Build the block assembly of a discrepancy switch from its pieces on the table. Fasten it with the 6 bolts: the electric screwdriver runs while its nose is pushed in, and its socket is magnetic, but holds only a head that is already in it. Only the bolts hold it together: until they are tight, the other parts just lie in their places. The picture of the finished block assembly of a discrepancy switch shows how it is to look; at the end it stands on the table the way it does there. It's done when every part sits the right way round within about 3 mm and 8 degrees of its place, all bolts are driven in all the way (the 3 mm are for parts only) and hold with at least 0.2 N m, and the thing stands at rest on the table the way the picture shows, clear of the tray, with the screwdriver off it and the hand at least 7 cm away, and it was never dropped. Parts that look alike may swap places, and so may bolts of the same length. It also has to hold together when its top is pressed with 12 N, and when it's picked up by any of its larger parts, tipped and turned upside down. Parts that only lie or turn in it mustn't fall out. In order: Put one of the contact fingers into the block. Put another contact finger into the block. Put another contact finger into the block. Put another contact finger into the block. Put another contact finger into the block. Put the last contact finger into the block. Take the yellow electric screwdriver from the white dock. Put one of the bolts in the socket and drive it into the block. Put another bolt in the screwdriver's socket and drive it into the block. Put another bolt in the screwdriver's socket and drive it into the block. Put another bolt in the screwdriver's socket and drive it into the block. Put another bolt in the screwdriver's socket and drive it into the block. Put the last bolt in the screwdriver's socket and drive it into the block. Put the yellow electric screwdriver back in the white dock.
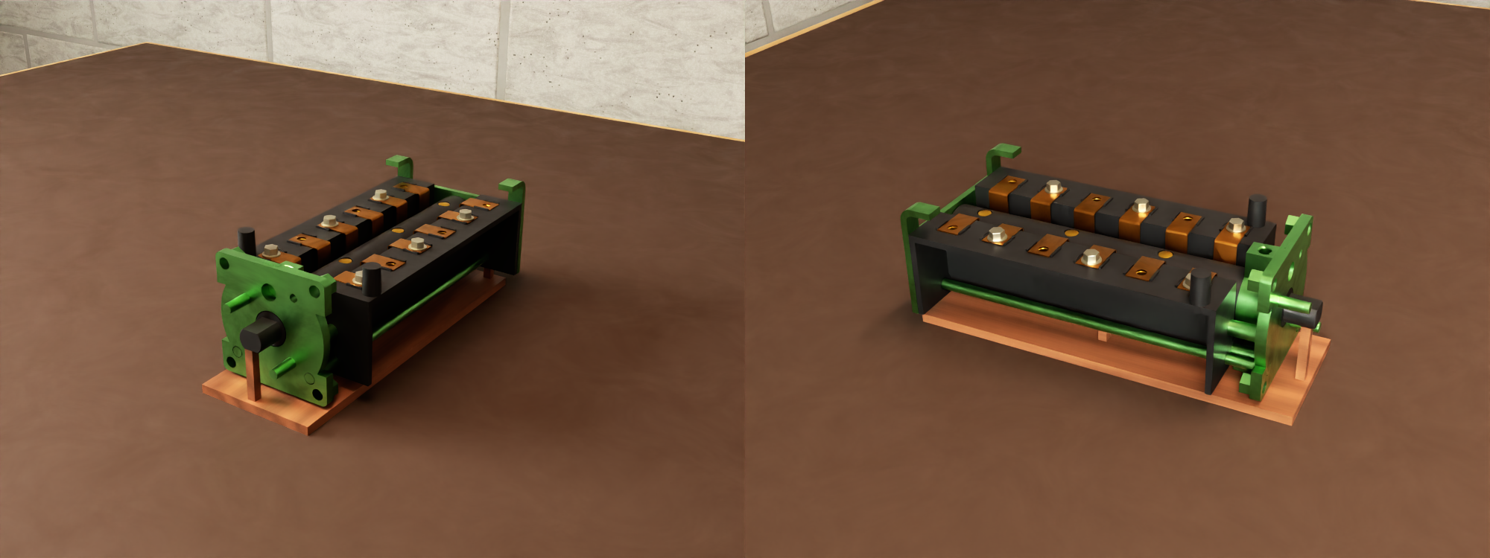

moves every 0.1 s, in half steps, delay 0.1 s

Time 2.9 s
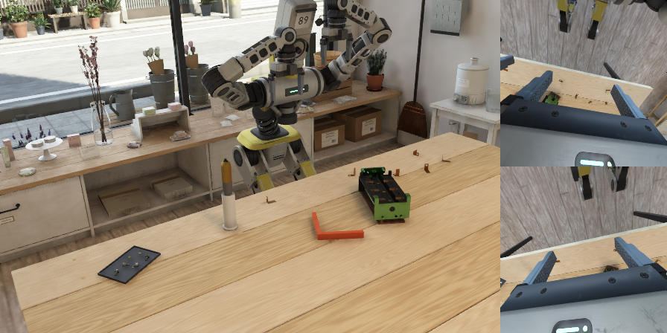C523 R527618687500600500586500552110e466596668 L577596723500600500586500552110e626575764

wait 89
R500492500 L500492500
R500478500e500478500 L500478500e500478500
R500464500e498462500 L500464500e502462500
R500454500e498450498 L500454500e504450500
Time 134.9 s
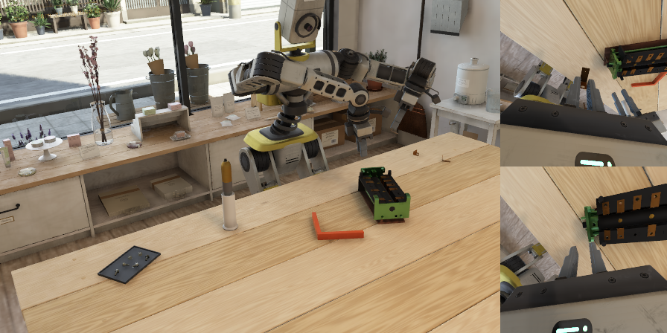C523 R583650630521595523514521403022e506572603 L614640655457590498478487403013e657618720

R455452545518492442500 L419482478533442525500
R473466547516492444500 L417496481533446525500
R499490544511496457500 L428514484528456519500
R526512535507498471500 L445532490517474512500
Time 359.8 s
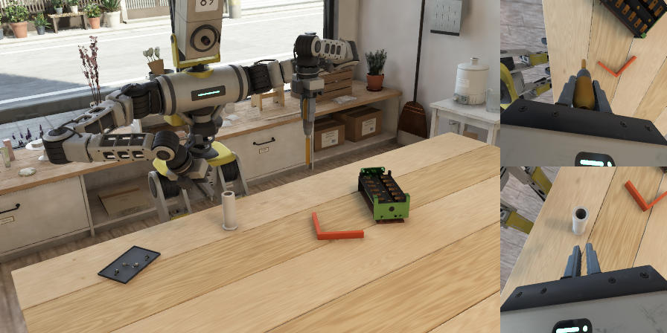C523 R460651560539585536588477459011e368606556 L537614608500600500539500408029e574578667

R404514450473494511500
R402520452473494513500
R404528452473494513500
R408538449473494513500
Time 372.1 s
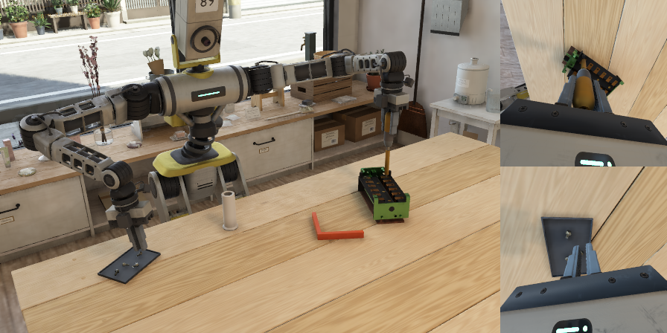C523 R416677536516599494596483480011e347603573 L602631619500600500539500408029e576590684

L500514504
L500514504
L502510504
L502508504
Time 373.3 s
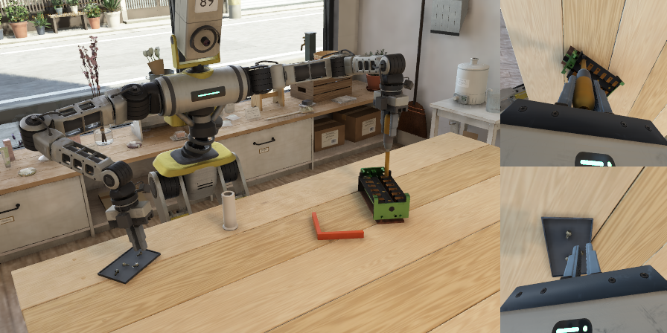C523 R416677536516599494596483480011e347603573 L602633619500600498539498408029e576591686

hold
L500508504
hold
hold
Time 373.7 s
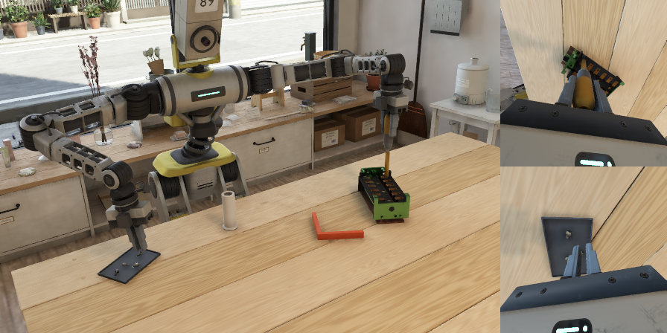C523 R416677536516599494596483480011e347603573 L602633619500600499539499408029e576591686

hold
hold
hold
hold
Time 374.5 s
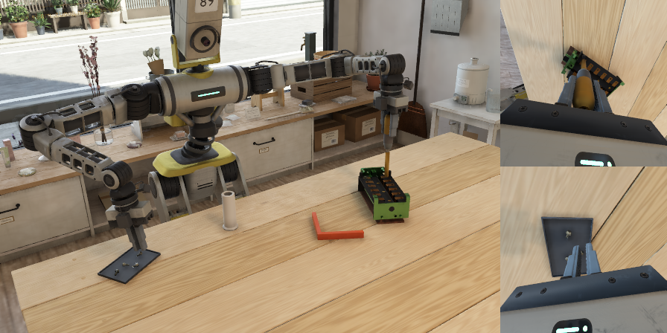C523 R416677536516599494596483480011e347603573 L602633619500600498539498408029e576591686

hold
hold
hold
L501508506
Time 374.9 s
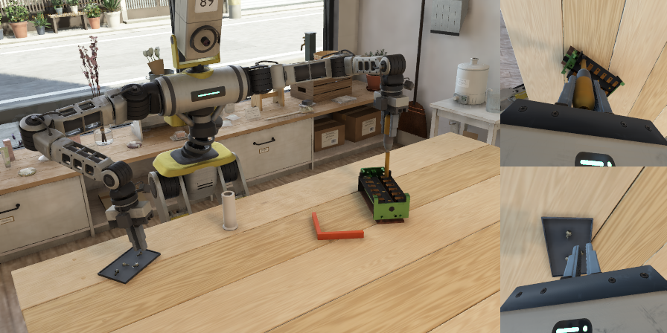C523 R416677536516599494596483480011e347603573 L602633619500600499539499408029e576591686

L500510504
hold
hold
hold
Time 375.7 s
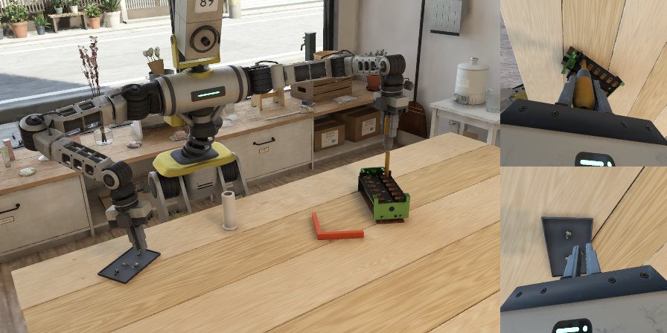C523 R416677536516599494596483480011e347603573 L602633619500600498540498408029e576591686

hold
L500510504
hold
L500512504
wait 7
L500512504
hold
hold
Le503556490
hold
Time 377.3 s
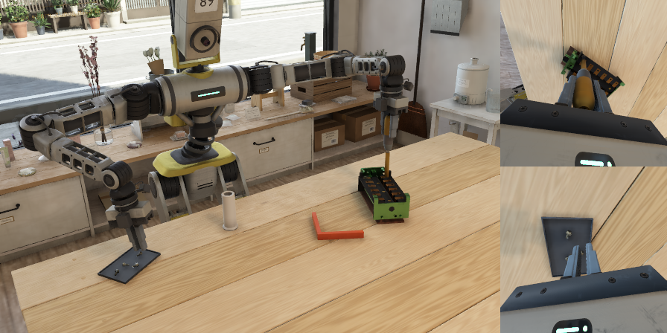C523 R416677536516599494596483480011e347603573 L602634619501600499539498408029e576591686

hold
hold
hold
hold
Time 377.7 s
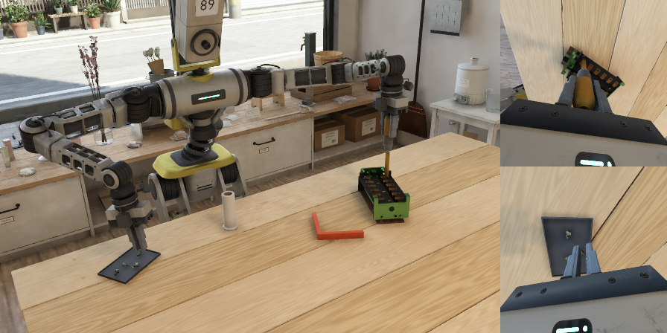C523 R416677536516599494596483480011e347604574 L602634619501600498539498408029e576598684

hold
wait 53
R498498502502508502500 L502508504
R493492507505520506500 L500502502
R487488513507536507500 L500496500
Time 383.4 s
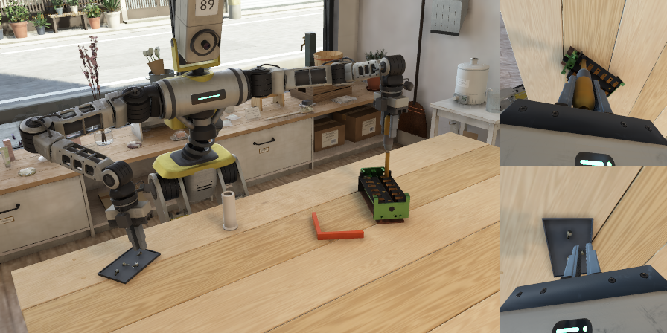C523 R416677536515599494596484477011e347604574 L602634619500600498539498408029e576598684

R482484516507552511500 L500490498
R480486516507558513500 L500484498
R481490514507558513500 L498474498
R485498510505552512500 L498476498
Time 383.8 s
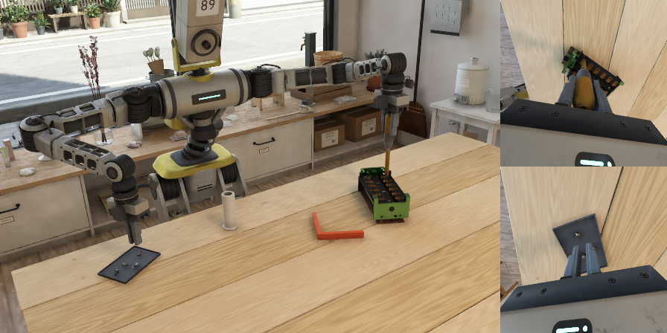C523 R412674540504600496580494441011e346604574 L602631619500600500539500408029e576598683

R491506507503540510500
R494516505501526506500 L500496500
R498524502
R498522502
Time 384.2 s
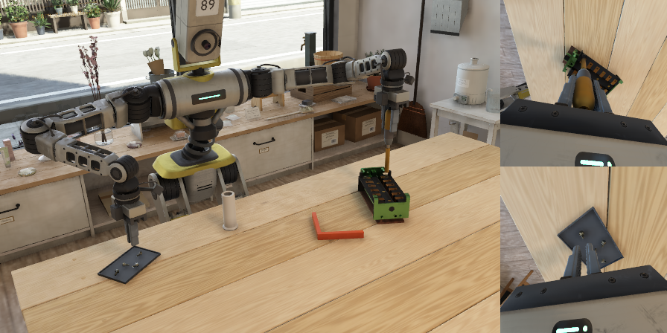C523 R410676541497600498562500422011e348605573 L602629618500600500539500408029e576597682

R498512500
R500502500500500500500
hold
hold
hold
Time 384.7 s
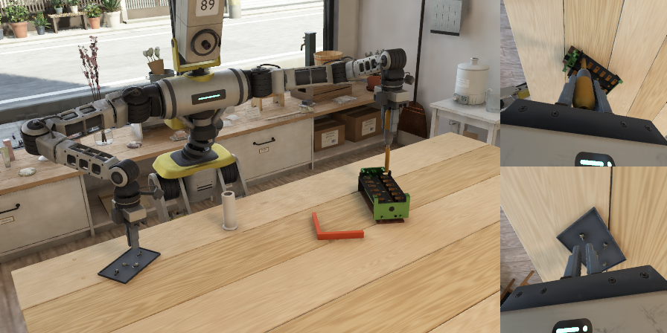C523 R410678542497600498562500421011e348606573 L602629618500600500539500408029e576597682

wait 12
R500504500
R498518500
R498530502500502500500
R498532502
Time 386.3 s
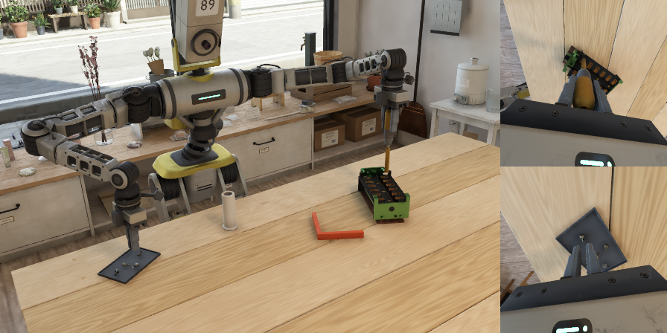C523 R410680542497600498562500421011e348606572 L602629618500600500539500408029e576597682

R500528498
R502522498
R502516500
R500508500
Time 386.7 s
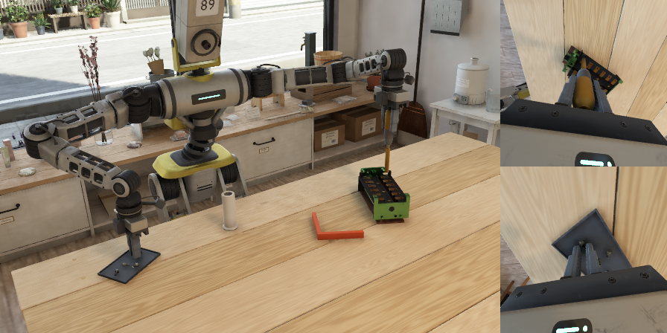C523 R410686541497600498561500421011e349608571 L602629618500600500539500408029e576597682

hold
R500500500500500500489
hold
hold
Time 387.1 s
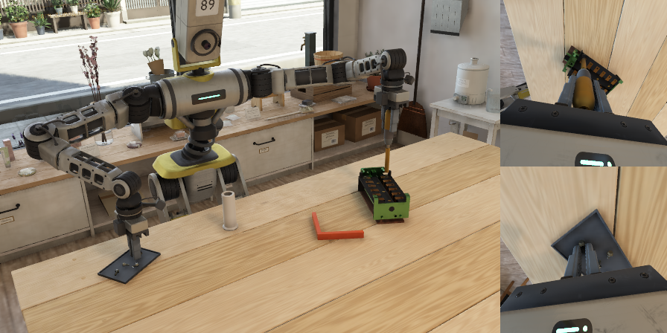C523 R410686542497600498561500421004e349608571 L602629618500600500539500408029e576597682

hold
hold
hold
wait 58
R498484500 L498480500
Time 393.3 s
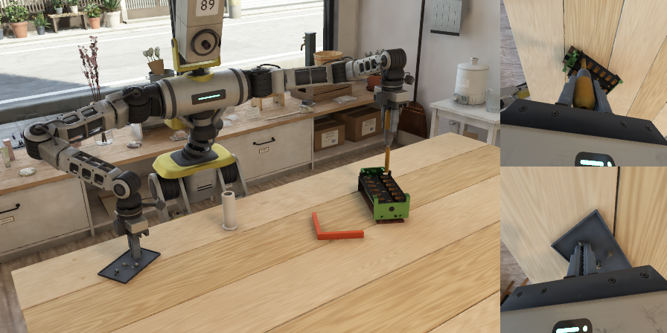C523 R410686542497600498561500421004e349608571 L602629618500600500539500408029e576597682

R498464500 L494456499
R504442502504500498500 L471440495
R513428507510498495500 L445438492e499474494
R530420513515494492500 L424452488e498472500
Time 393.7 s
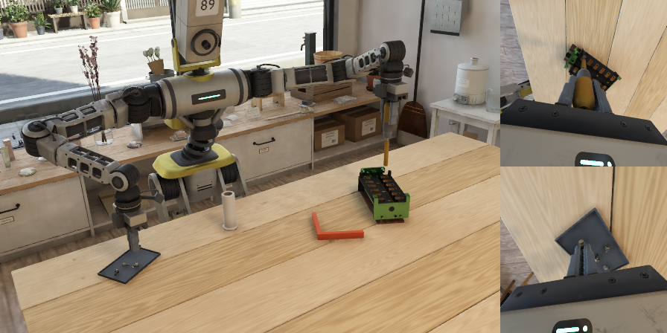C523 R410679542498600499561500421004e348606572 L599621618500600500539500408029e577595680

R549420521519492490500 L410472485
R567430527521492488500 L404490484
R578440532523492488500 L400494485e497486494
R587452539523492488500e547510455 L396498485
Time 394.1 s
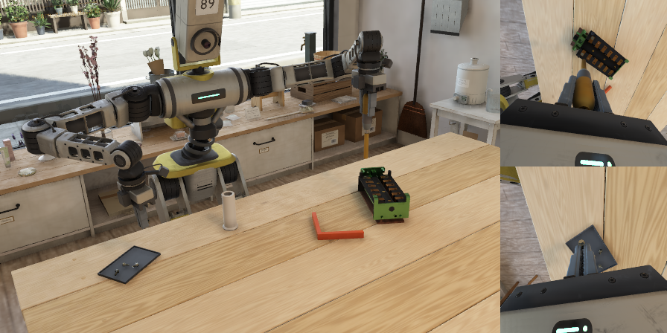C523 R420662546505599511565505424004e351605569 L581614615501600500539499408029e576591680

R591460545523492486500 L394498483
R593468544522492484500 L393500481e499480472
R593478542522494484500 L396500483e497470470
R595480542522494484500 L402498486
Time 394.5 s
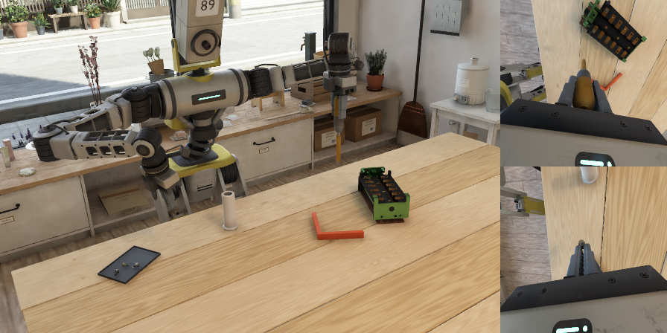C523 R437654554513596526570510429004e363607559 L561614612501600500539500408029e576587676

R597480544520492484500 L412498489e492470467
R597482544520492484500 L433498491e491466475
R595482544520494484500 L453496493
R593486544520494482500 L475496497
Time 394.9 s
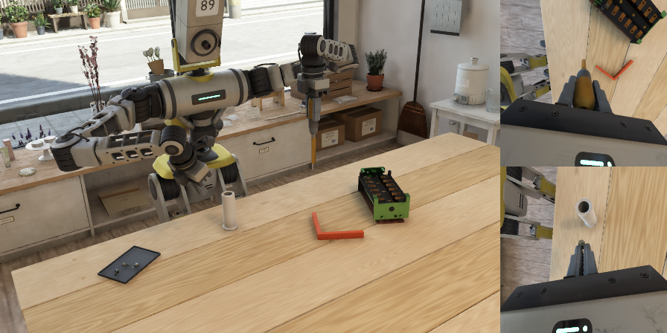C523 R461649564522587544576513436004e378611552 L540614609501600500539500408029e574580669

R591490545520494482500
R591494545520496484500
R591496547518496484500
R591498545518494482500
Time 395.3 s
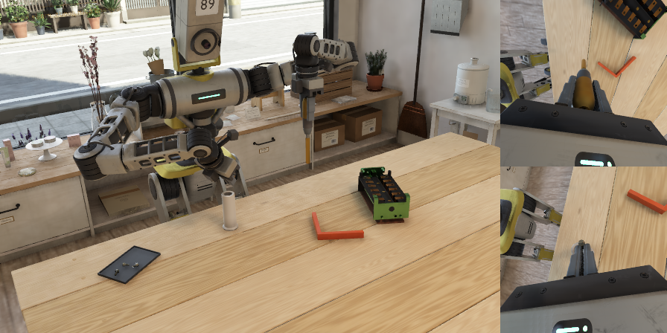C523 R481646574530576558580513442004e393616548 L537613609500600500539500408029e574579667

R591502543518496482500
R589506545518496482500
R587508547518496482500
R587512545518496480500
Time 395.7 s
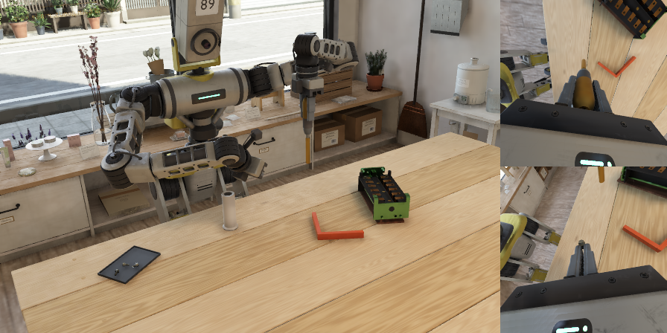C523 R501647584537562569584510447004e410624550 L537614609500600500539500408029e574579667

R587518543518498480500
R585522541518498482500
R581524544518498482500
R573532542516498482500
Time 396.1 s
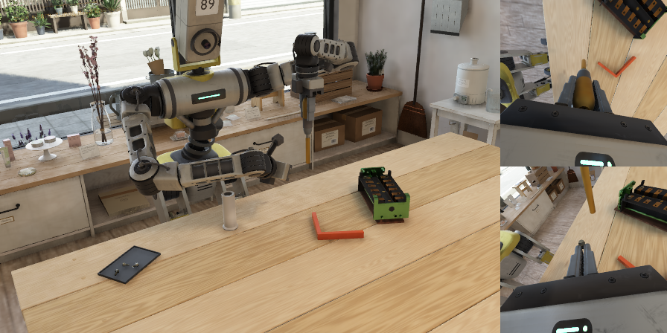C523 R520650593542546578587506450004e425632556 L537614609500600500539500408029e574579667

R563542542514498484500
R546536539511500489500
R530524539505502493500
R520512534502500496500 L498498500
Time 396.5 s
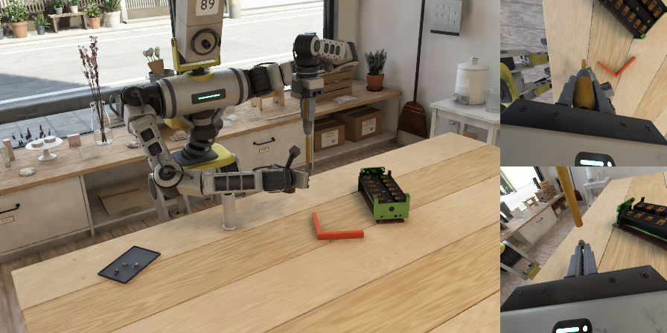C523 R534658603545532583588501452004e437640566 L537614609500600500539500408029e574579667

R515502529
R510498517
R503500506
hold
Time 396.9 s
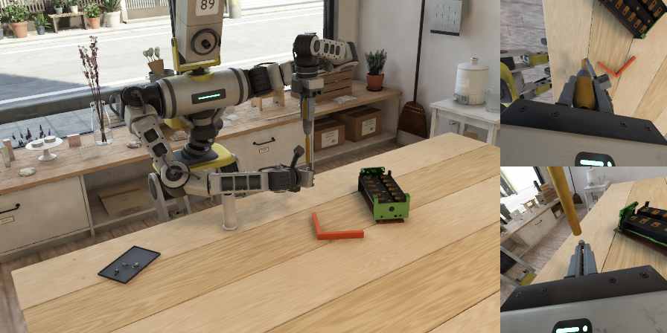C523 R537659609545531584588500452004e440641569 L537614609500600500539500408029e574579667

R500500500
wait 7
R500498500498500496500
R498490502493500487500
R498484502490502479500
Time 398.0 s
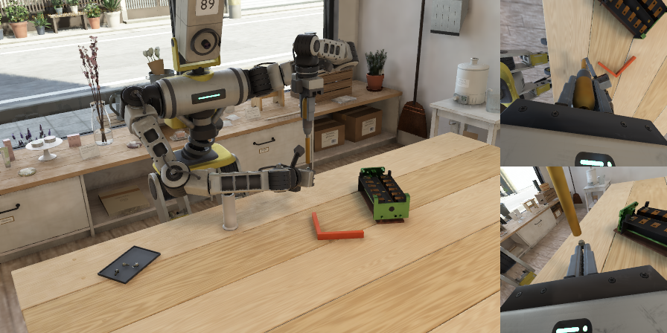C523 R537659609546531583588499452004e440641569 L537614609500600500539500408029e574579667

R498486500490500479500
R500488500492500485500
R500490500
R502492498 L500498500500508500500
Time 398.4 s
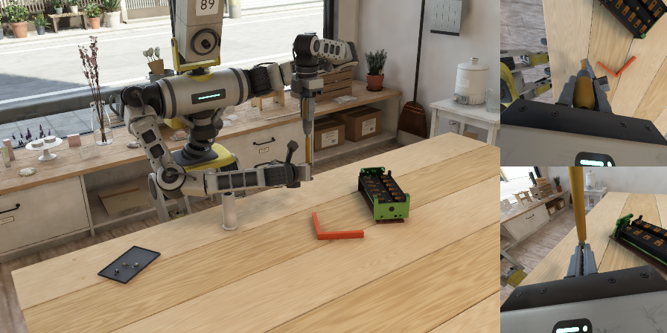C523 R537656609550530581586483453004e438642568 L537614609500600500539500408029e574579667

R504494496 L500500502500526500500
R504494498 L500500502500552500500
L500500502500584500500
L500502502502604500500e502508498
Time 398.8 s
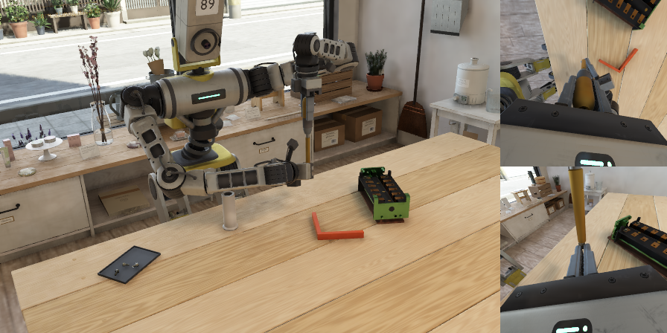C523 R538655609550531581586483453004e438642568 L537613609500600499520499402029e574580667

L500502502502610500500
R500496498 L500502502502602500500
R502496498502500502500 L500502502502584500500
R500496500505500508500 L500502502502554500500
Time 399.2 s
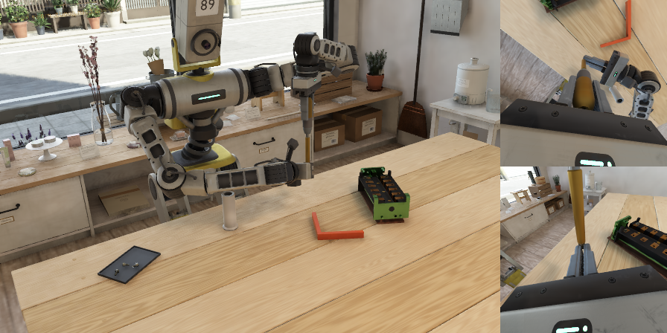C523 R538655608550530581586483453004e438642568 L537613609500600499445499416029e575582666

R498496500507500513500 L498504502502512500500
R496496500510500517500 L498504502502488500500
R496494500512500517500 L500504502502488500500
R496494500509500513500 L500504502502476500500
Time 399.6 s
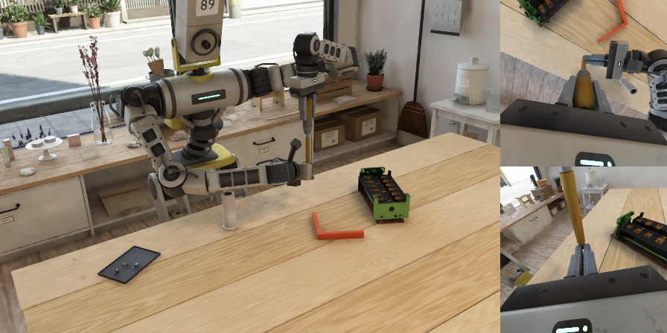C523 R537655609548531582587493452004e439640568 L537613609500600499431499428029e575583666

R496494502 L500504502502438502500
L500504502502408500500e497486506
L500504500502398500500
L500504500502396500500
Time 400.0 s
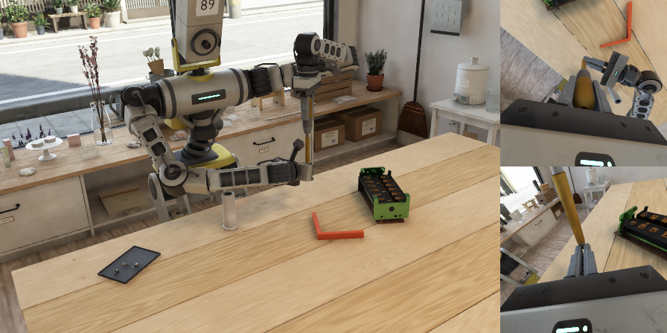C523 R537654609546531583588500452004e440640568 L537613609499600499456499410029e574581667

R500498500 L502506500502394500500
L500506500502414500500
L500504500502454500500
hold
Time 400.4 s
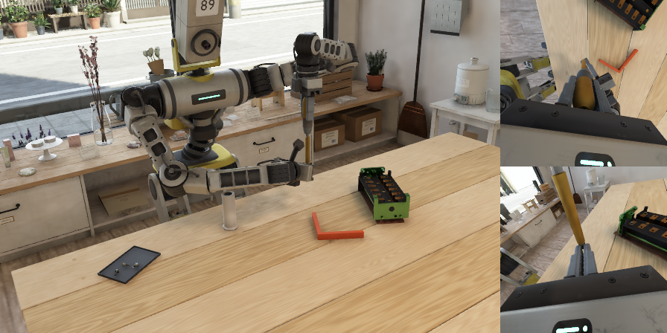C523 R537654609546531583588500452004e440640568 L537613609499600499534499406029e574580668

hold
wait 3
R500500500
R500508500
R498516500
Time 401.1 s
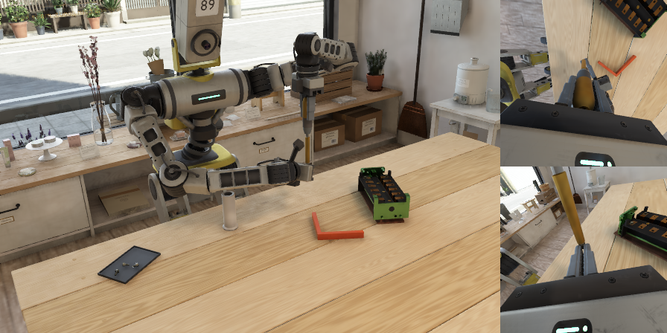C523 R537654609546531583588500452004e440640568 L537613609499600499539500408029e574579668

R500522500
R500522498
R500514500
hold
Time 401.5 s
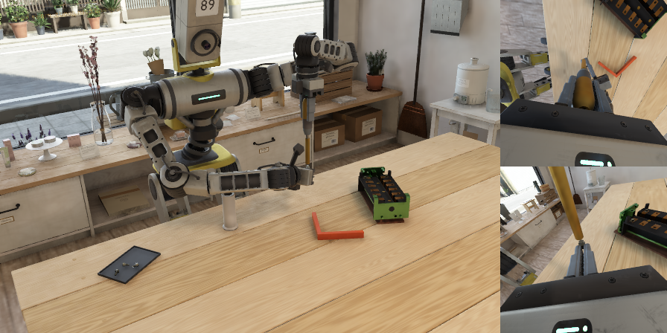C523 R537657609546530584588500452004e440641569 L537614609500600500539500408029e574580668

hold
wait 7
R500500500500500498500
R500494500495500490500
R500488498490500481500e487498489
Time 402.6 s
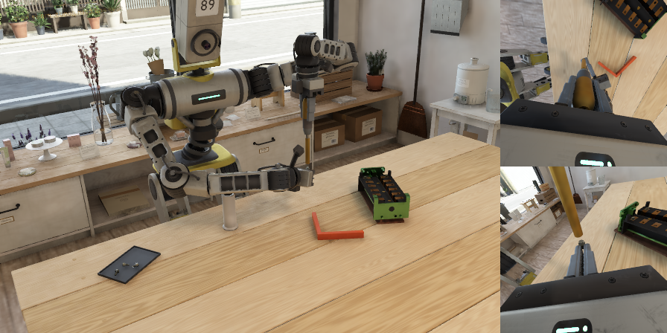C523 R537659609546531583588499452004e440642569 L537614609500600500540500408029e574580668

R498486498488500479500
R498486500490500483500
R500488500
R502492500 L500498500500502500500
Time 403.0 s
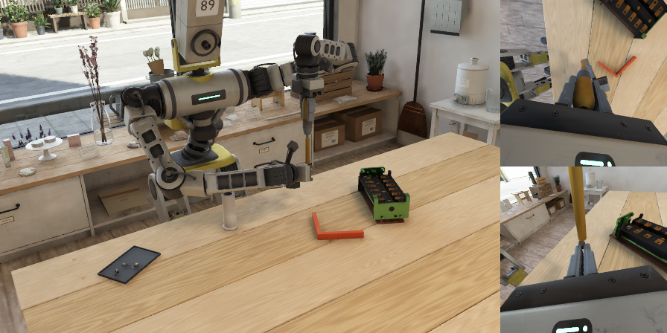C523 R537656609550531581587484452004e437642567 L537614609500600500540500408029e574580668

R504494498 L500498500500520500500
R506494497 L500500500500542500500e500498500
R504494498 L500502502500572500500
L500502504502596498500
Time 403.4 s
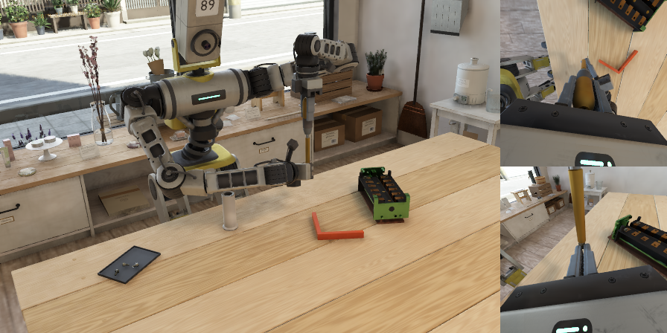C523 R538655608550531581587483453004e438641567 L537614609499600499525499403029e574580668

L500500502502608498500
R502498498 L500500502502608500500
L500500502502592500500
R500498500502500504500 L500502502502570500500e500502498
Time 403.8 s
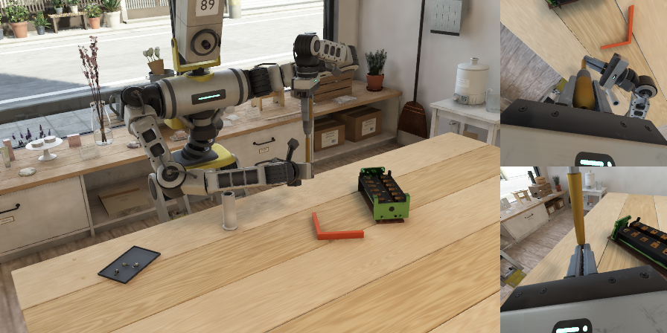C523 R538655608550531581586483453004e438641567 L537614609500600499451499413029e575582667

R496498500507500511500 L498500502502528500500
R496496502510500517500 L498500502502492500500
R496496502510500517500 L500500500502486500500
R494498501510500515500 L500500500502488502500
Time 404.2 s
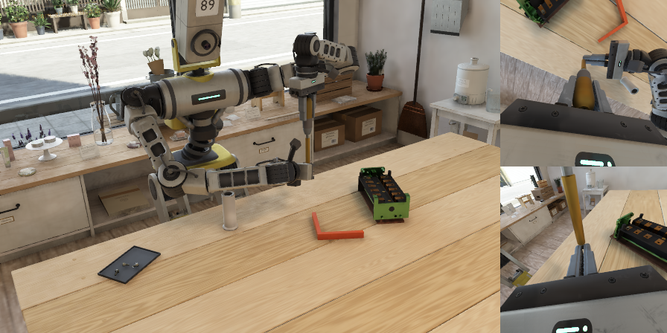C523 R538654609548531582587490452004e439640567 L537614609500600499429499429029e575582667

R496498500 L500500500502456502500
R498498500 L500500502502418500500
L500500502502402500500
R500500500 L500500500502398500500
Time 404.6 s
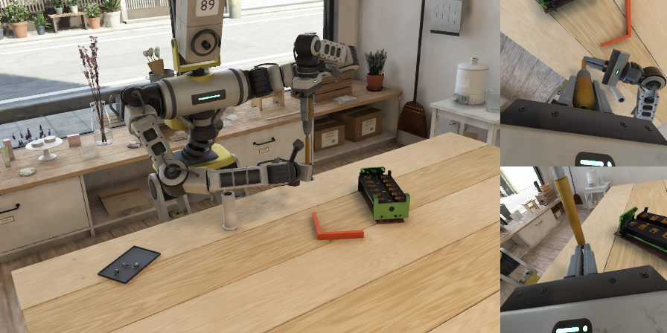C523 R537654609546531584588500452004e440639567 L537614609499600499450499413029e575582667

L502500500502398498500
L500500500502406498500e496484504
R500500500500500502500 L500500500502440500500
hold
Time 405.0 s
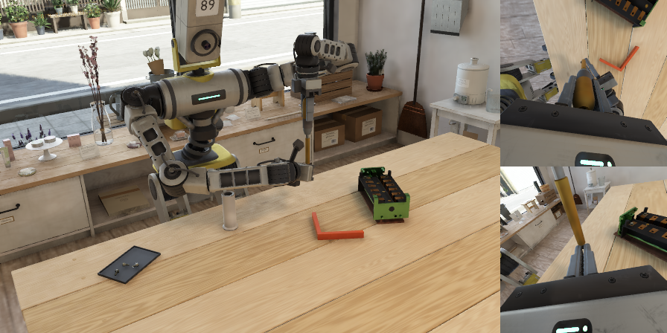C523 R537654609546531583588500452004e440639567 L537614609499600499523499403029e574580668

hold
hold
L500498502
hold
hold
